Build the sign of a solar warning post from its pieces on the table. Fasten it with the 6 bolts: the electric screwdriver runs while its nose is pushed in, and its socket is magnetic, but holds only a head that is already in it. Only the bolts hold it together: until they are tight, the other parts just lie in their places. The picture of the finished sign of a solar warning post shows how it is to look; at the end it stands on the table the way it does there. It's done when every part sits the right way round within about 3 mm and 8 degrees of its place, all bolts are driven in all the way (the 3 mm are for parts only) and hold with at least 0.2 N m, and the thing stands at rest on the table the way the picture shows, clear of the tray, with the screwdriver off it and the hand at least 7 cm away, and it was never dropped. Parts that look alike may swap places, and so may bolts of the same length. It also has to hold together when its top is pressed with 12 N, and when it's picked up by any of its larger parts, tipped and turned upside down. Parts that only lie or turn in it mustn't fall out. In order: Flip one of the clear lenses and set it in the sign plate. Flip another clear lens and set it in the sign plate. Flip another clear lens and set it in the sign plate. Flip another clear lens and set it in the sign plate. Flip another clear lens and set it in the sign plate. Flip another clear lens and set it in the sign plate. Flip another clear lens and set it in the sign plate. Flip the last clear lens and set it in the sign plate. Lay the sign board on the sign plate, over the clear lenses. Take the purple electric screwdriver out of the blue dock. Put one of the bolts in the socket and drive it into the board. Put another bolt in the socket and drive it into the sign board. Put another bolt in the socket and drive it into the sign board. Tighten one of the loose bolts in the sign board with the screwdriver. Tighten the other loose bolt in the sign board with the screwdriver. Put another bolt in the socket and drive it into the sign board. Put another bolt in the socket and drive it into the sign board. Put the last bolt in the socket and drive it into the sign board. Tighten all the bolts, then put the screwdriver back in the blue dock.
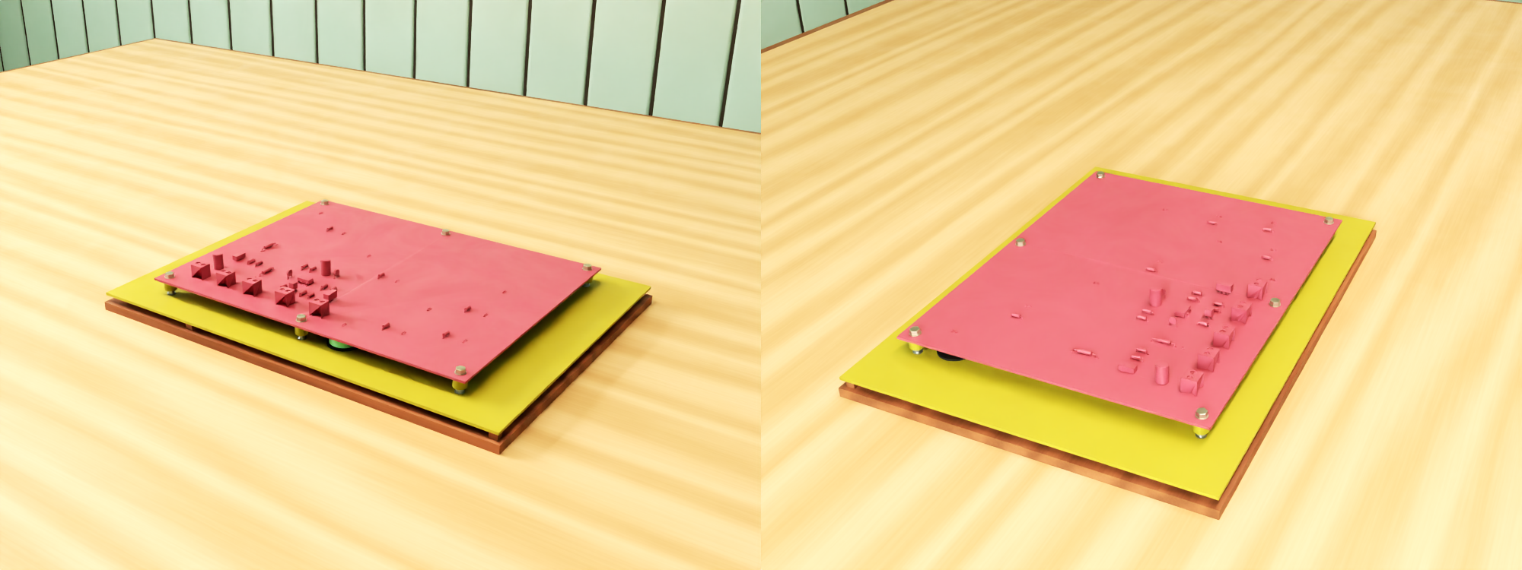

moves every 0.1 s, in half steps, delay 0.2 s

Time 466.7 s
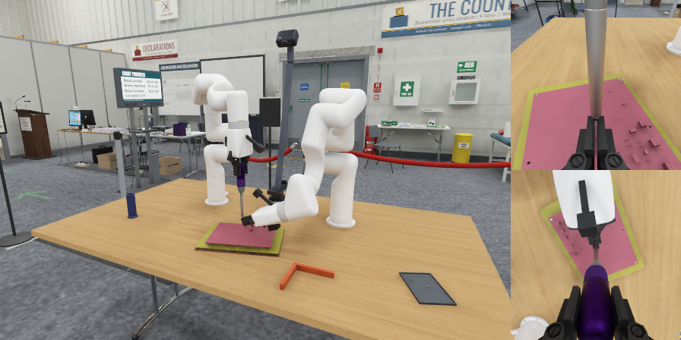C513 R486568532502600500436501423031e451498634 L490618530417537541544500590002e576504546

R502500500500540500500
R500498502500540500500
R500498500500538500500
R500498500500538500500
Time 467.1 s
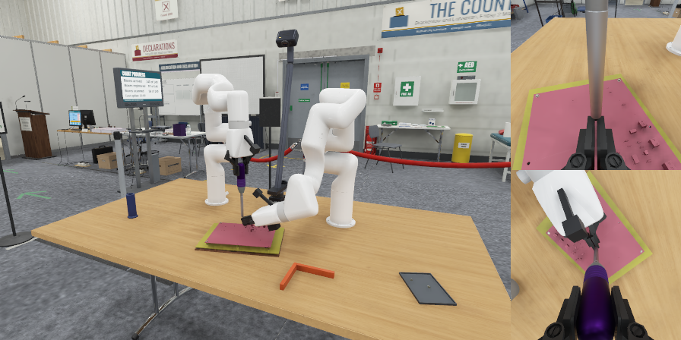C513 R486569532502600499417501444031e451498634 L489617530417537541544500590002e576504546

R502498500500540500500
R502498500500540500500
R500500502500538500500
R500500502500538500500
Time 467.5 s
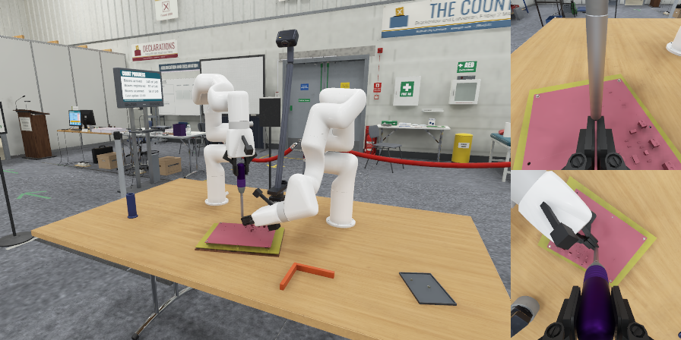C513 R486569532501600498404501473031e451498634 L490617530417537541544500590002e576504546

R500500502500540500500
R502500500500538500500
R502500500500538500500
R502500500500538500500
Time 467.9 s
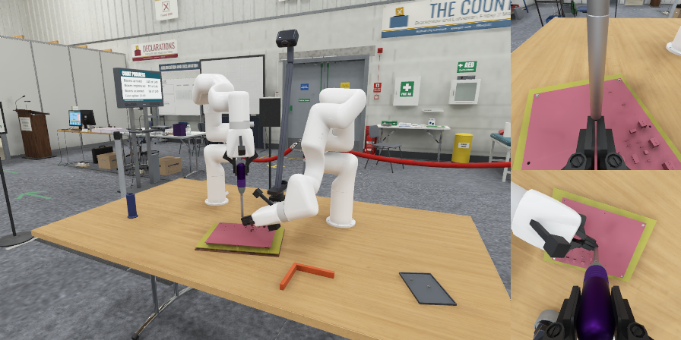C513 R486569533501600498400501497031e451498635 L490618530417537541544500590002e576504546

R500500500500540500500
R500500500500538500500
R500500500500532500500
R500500500500518500500
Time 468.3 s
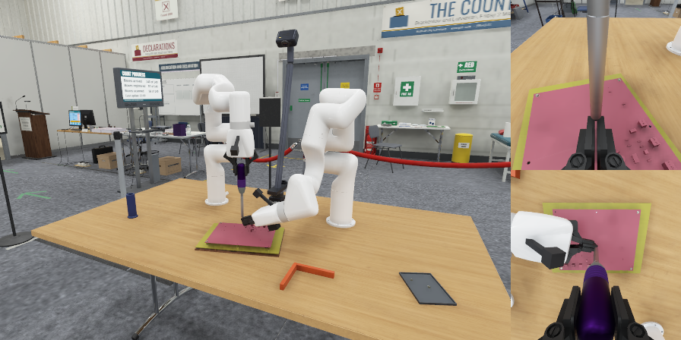C513 R486569532500600498403501525031e451498634 L490618530417537541544500590002e576504546

hold
hold
R500500500500500500500
hold
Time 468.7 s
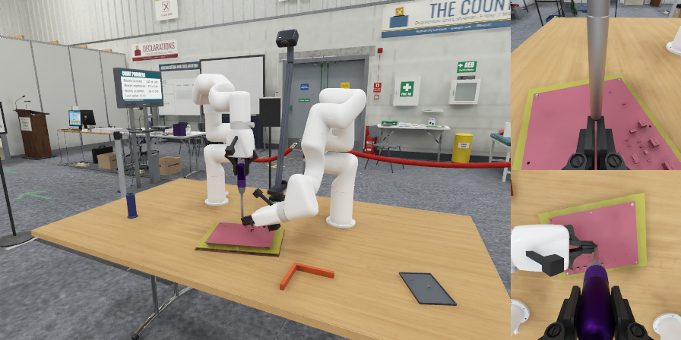C513 R487569532500600498407501536031e451498634 L490618530417537541544500590002e576504546

L500498500
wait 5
L500500500500500500514
L500500500500500500505
hold
hold
hold
hold
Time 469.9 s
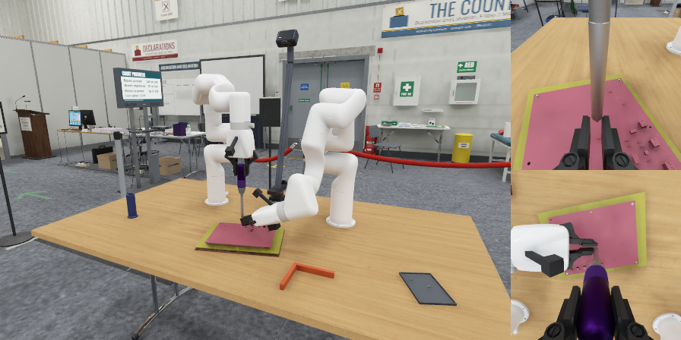C513 R486570532500600498407501536031e451498634 L489617530417537541544500590011e576504546

hold
R500488500 L508500497
R500480502 L515500493
R500474502 L524500486
R500478500 L526500485
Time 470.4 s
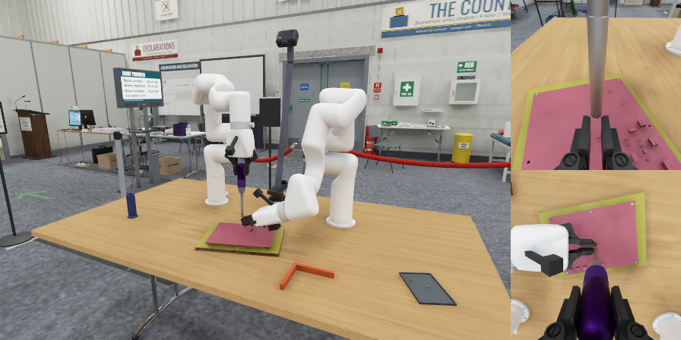C513 R486568533500600498407501536031e451498635 L491617530417537541544500590011e576504546

R500486500 L518500489
hold
hold
R500498500
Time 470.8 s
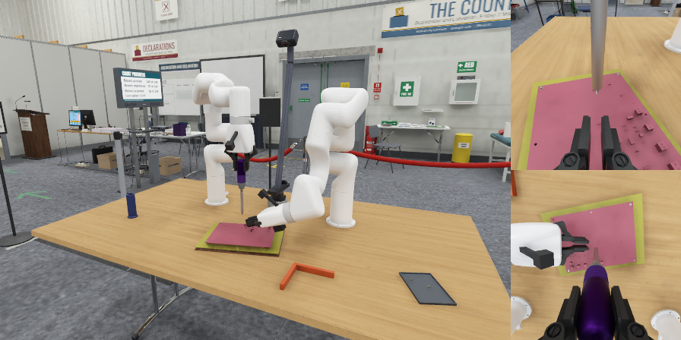C513 R486565533500600498407501536031e451498635 L494618528417537541544500590011e578504546

hold
hold
hold
hold
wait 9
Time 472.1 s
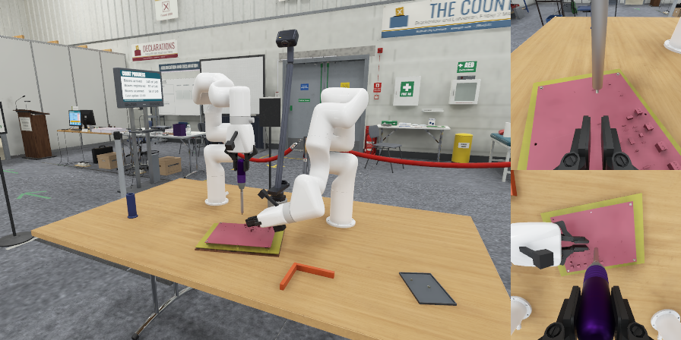C513 R486565533500600498407501536031e451498635 L494618528417537541544500590011e578504546

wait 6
L502500500
L507500495
L518500489
L533498480502498498500
R502500498 L548498473505496493500
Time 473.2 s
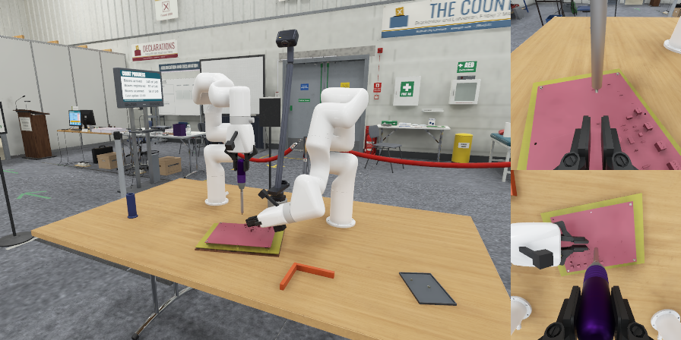C513 R486565533500600498407501536031e451498635 L495618527417537541544500590011e578504546

R508502490 L563494465510494486500
R519508480 L578492456512492478500
R531512468 L583486451515490471500
R542514452 L590484448520486466500
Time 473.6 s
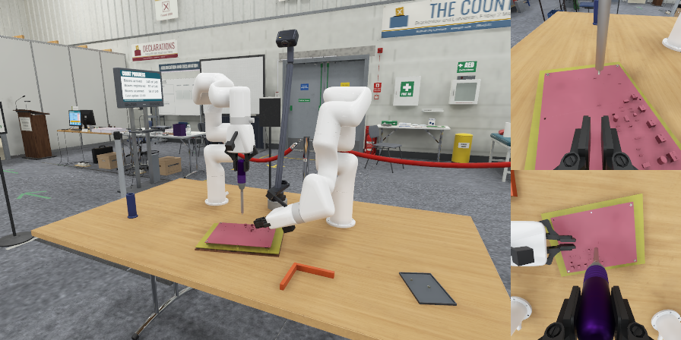C513 R487565531500600498407501536031e451498632 L506617521418541540541493591011e583502549

R554518438 L594482447524482461500
R565522428 L596484445523480459500
R570530425 L597484441521478458500
R563534432 L598488442519478458500
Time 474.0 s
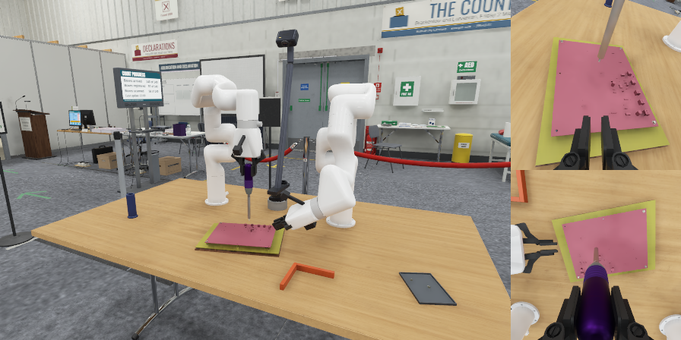C513 R497569521500600498407501536031e453503617 L525614511425554538526471592011e589499555

R553540442 L599490438519476458500
R537542457 L597494441517474458500
R523538472 L595498441517472460500
R515532483 L599500440515470459500
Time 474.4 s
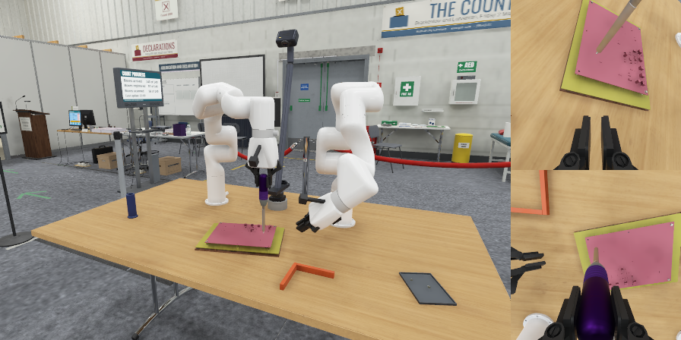C513 R509577508500600499407500535031e457513602 L544611499436568535501455589011e592498558

R507522493 L596504445514470461500
R500510498 L594502445512468461500
R500504500 L597502441510466462500
L597502439508466462500
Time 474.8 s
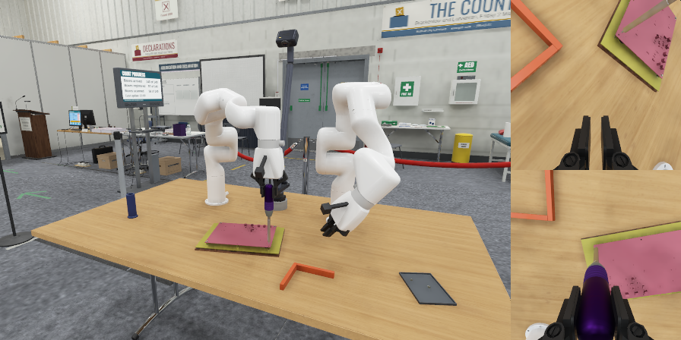C513 R511583505500600498407501536031e459515599 L564612488449580531469450581011e593499555

L594506443506466464500
L597508441506464462500
L596512445504462465500
L594518443500462465500
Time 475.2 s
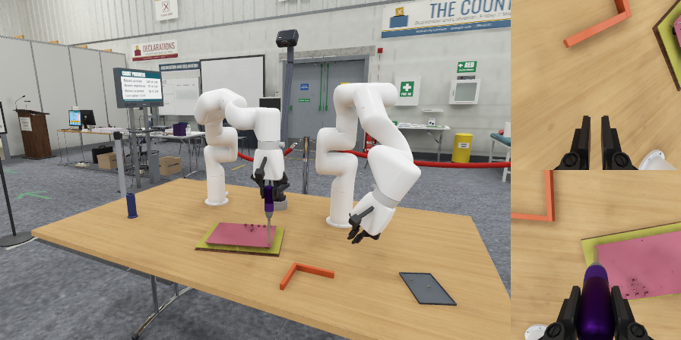C513 R511583505500600498407501536031e459515599 L586613475466591524435459564011e594500550

L598526444498460466500
L590532446498462468500
L590538448497462468500
L585542451495464470500
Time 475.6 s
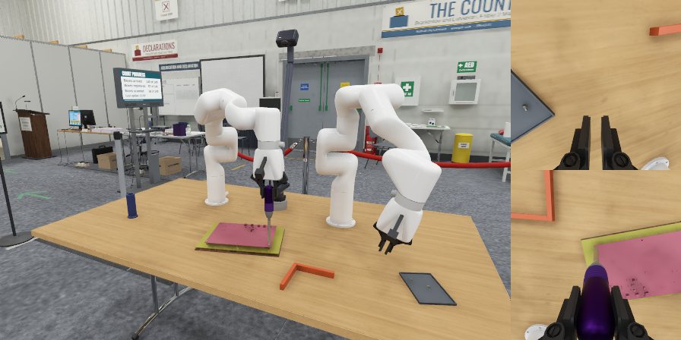C513 R511583505500600498407501536031e459515599 L606617464482597518412476542011e594503542

L574542457493468473500
L557540468492474479500
L542536474493480485500
L528528483496486490500
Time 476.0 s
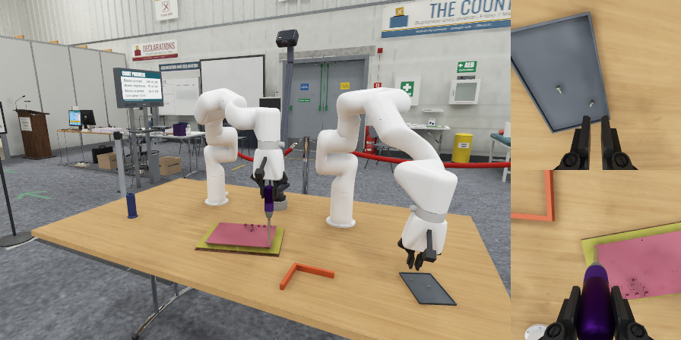C513 R511583505500600498407501535031e459515599 L621626455497599512402494521011e594508533

L512520490497494494500
L505512495497498496500
hold
L500502500
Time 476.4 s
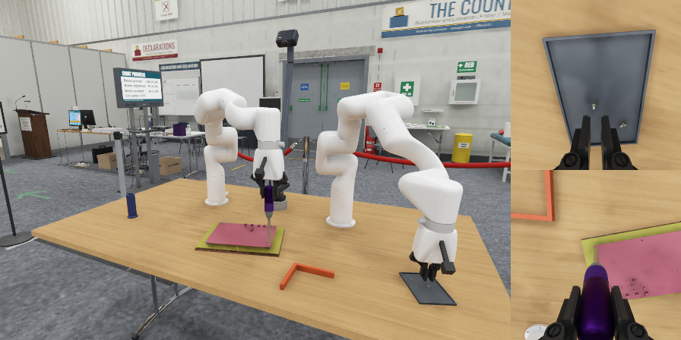C513 R511583505500600498407501535031e459515599 L626630453501599511401499514011e593511529

hold
hold
hold
hold
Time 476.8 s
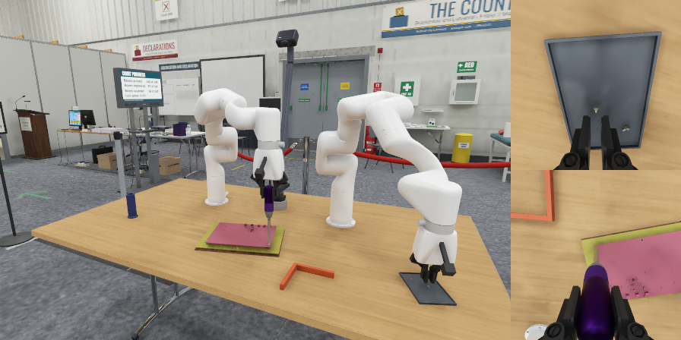C513 R511583505500600498407501535031e459515599 L626630453501599510401500514011e593511529

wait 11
R500500502
R501502504
R501504504
R499504504
hold
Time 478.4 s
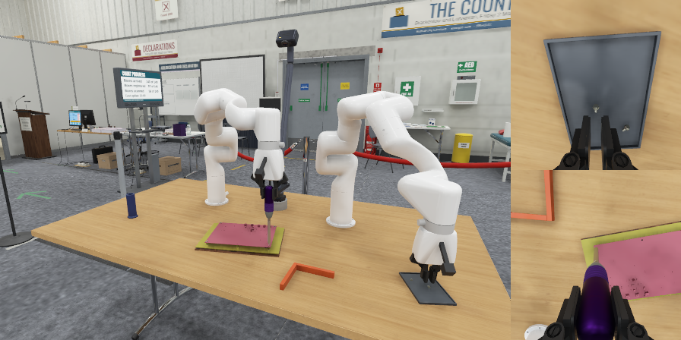C513 R511584506500600498406501535031e458514600 L626630453501599510401500514011e593511529

hold
hold
hold
hold
hold
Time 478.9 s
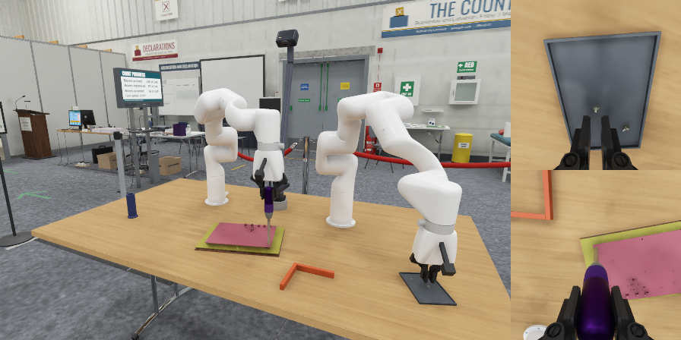C513 R511584506500600498407501535031e458514600 L626630453501599510401500514011e593511529

hold
hold
hold
hold
hold
hold
R500496498
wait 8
R500502500
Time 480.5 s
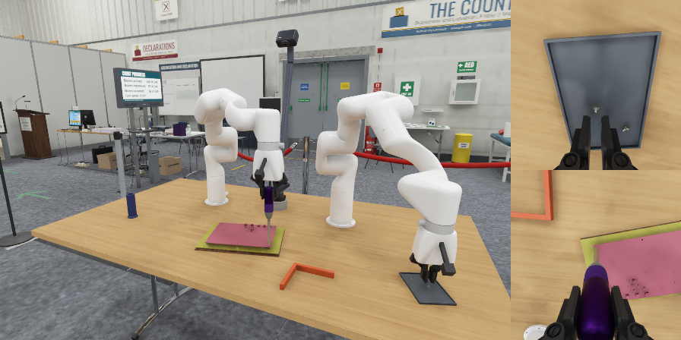C513 R511584506500600498407501535031e458514600 L626630453501599510401500514011e593511529

R500504500
R500506500
R500504500
hold
hold
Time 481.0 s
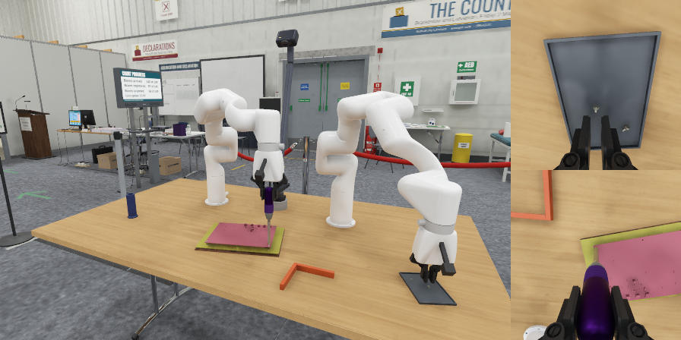C513 R511585506500600498407501535031e458514600 L626630453501599510401500514011e593511529

hold
hold
hold
hold
R500502500
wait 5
Re507498505
hold
R500500502
hold
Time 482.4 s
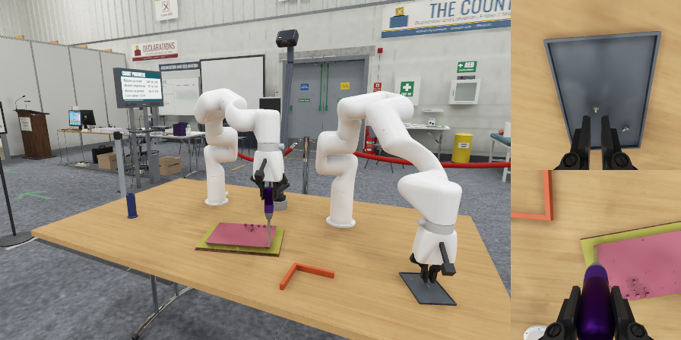C513 R511585506500600498407501536031e459514600 L626630453501599510401500514011e593511529

R498500500
R496498501
hold
hold
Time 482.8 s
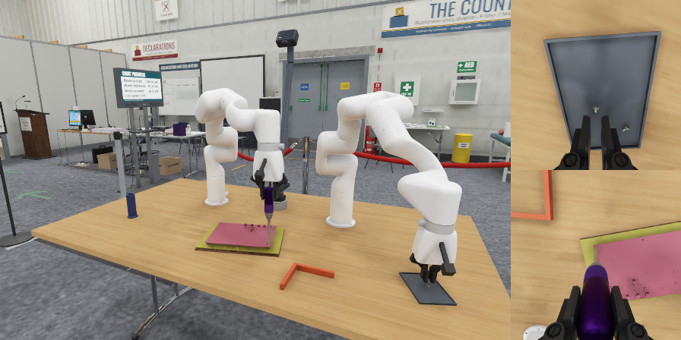C513 R511585506500600498407501535031e459514601 L626630453501599510401500514011e593511529

R502498498
hold
R502498498
hold
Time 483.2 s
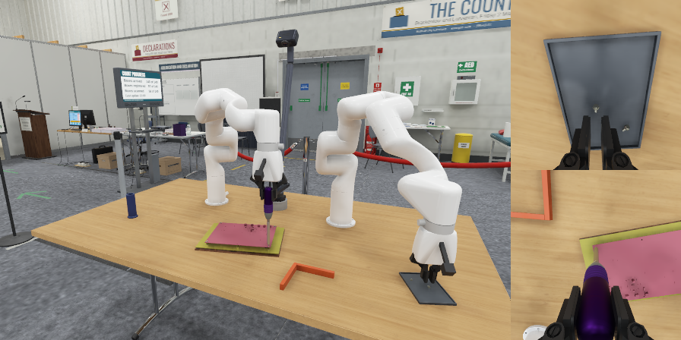C513 R511585506500600498407501536031e459514600 L626630453501599510401500514011e593511529

R502498498
hold
R502496500
R502496502
hold
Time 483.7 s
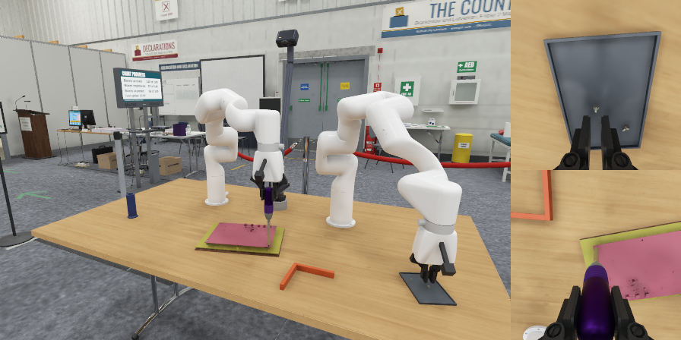C513 R511585506500600498407501536031e459514600 L626630453501599510401500514011e593511529

R502500502
R500500502
hold
R498500502
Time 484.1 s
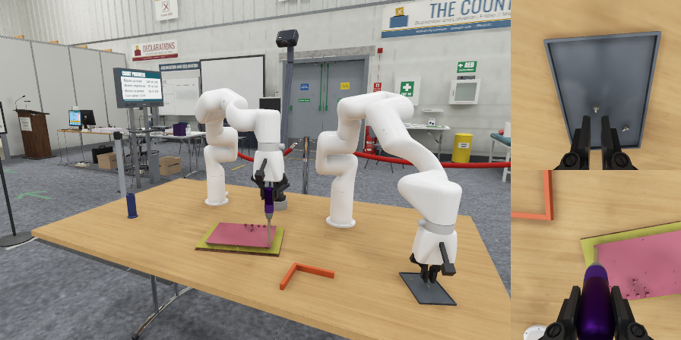C513 R512585506500600498407501536031e459514600 L626630453501599510401500514011e593511529

hold
hold
R498500500
R496500501
hold
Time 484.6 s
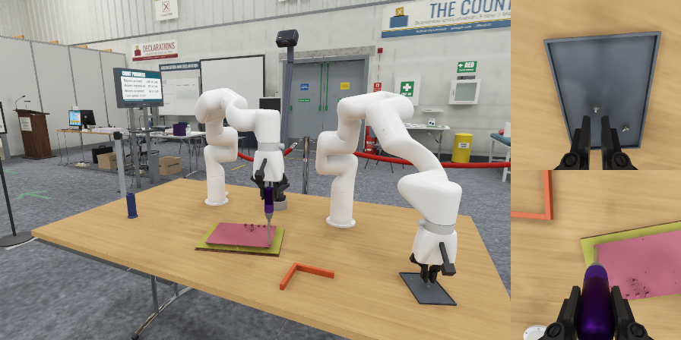C513 R511585506500600498406501535031e459514601 L626630453501599510401500514011e593511529

R498500498
R502500498
hold
hold
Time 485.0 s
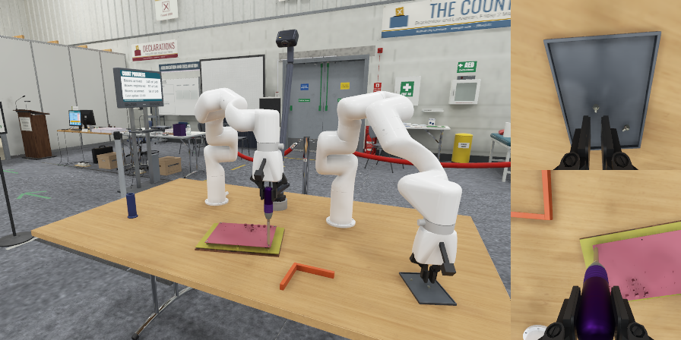C513 R511585506500600498407501536031e459514600 L626630453501599510401500514011e593511529

hold
hold
Re509496507
hold
hold
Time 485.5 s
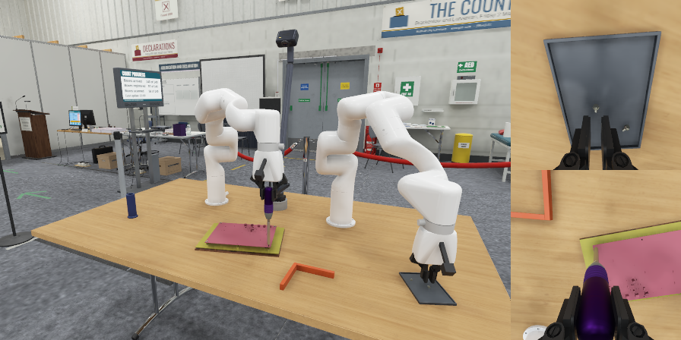C513 R511585506500600498407501536031e460514601 L626630453501599510401500514011e593511529

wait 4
R500498500
R500494500
hold
hold
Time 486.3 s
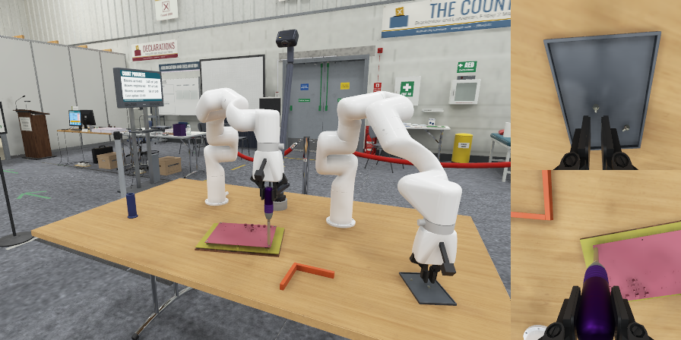C513 R511585506500600498407501536031e460514601 L626630453501599510401500514011e593511529

hold
hold
R500496498
hold
hold
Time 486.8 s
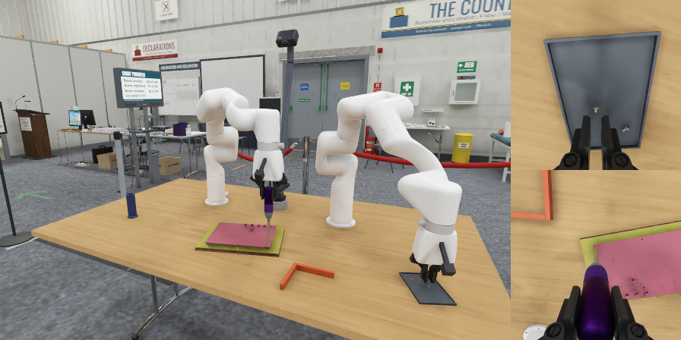C513 R511584506500600498407501535031e460514601 L626630453501599510401500514011e593511529

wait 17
R500500500
R500504500
R500506502
R500506502
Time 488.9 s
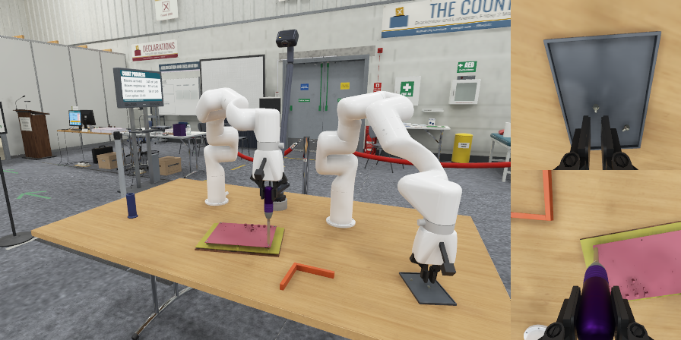C513 R511584506500600498407501535031e460514601 L626630453501599510401500514011e593511529

R500504500
R500502500
R500504500
hold
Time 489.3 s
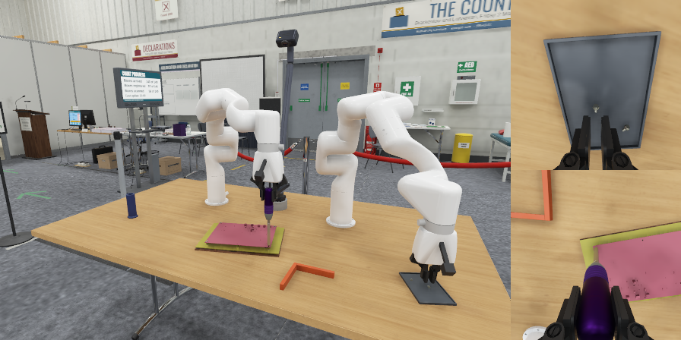C513 R511586506500600498407501535031e460514601 L626630453501599510401500514011e593511529

R500502500
hold
hold
hold
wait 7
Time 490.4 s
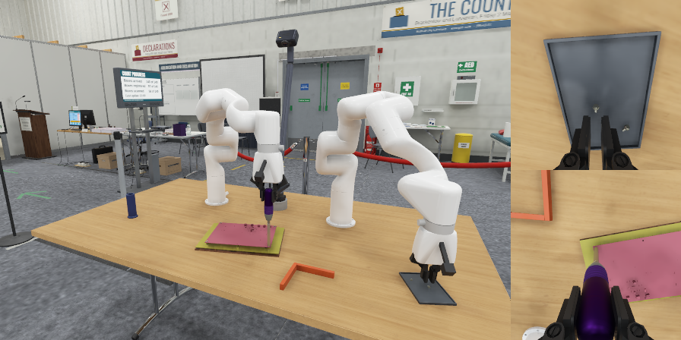C513 R511586506500600498407501536031e460514601 L626630453501599510401500514011e593511529

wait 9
R500504500
R500508500
R500512500
R500514500
hold
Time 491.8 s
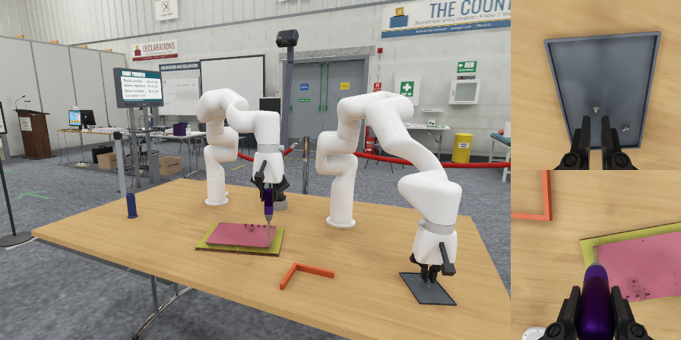C513 R511586506500600498407501536031e460514601 L626630453501599510401500514011e593511529

R500512500
hold
hold
hold
